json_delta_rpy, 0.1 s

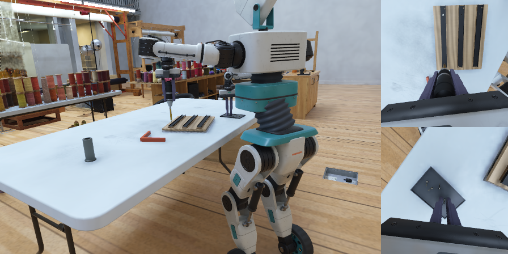R 537 -145 16, 0 0 -100, 46 89 -1, 12. L 452 323 183, 0 0 -100, -58 -82 0, 37. Base. Camera -877 878 409, 86 -44 -26, -47 -88 -5

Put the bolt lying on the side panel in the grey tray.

{"right": {"position": {"x": 0.1, "y": 0.4, "z": 2.0}, "grip": 0.16}, "left": {"grip": 0.08}}
